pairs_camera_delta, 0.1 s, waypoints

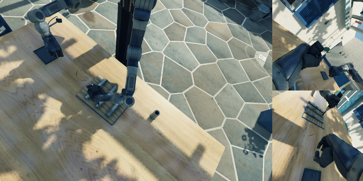R -506 -241 925, -18 41 89, 59 77 -24, 1, tips 17 35 106, 19 59 108, 6 43 74, -10 40 66, -21 39 60. L -259 -30 763, -69 -71 14, 66 -54 52, 0, tips 36 -63 103, 20 -35 71, 5 -34 71, -9 -29 66, -21 -29 64. Base. Camera 907, 17 -42 -89

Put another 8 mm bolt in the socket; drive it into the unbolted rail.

R: position x=-12 y=-3 z=-2 rotation rx=-2.2 ry=+4.5 rz=+12.0 thumb thumb_x=+0 thumb_y=+0 thumb_z=+0 index index_x=+0 index_y=+0 index_z=+0 middle middle_x=+0 middle_y=+0 middle_z=+0 ring ring_x=+0 ring_y=+0 ring_z=+0 little little_x=+0 little_y=+0 little_z=+0 | L: position x=-2 y=+3 z=-4 rotation rx=+0.3 ry=-0.2 rz=+0.4 thumb thumb_x=-2 thumb_y=-2 thumb_z=-1 index index_x=+1 index_y=-8 index_z=-16 middle middle_x=+1 middle_y=-9 middle_z=-12 ring ring_x=-1 ring_y=-13 ring_z=-10 little little_x=+0 little_y=-12 little_z=-18 | base forward=+0 left=+1 turn_left=+0.0
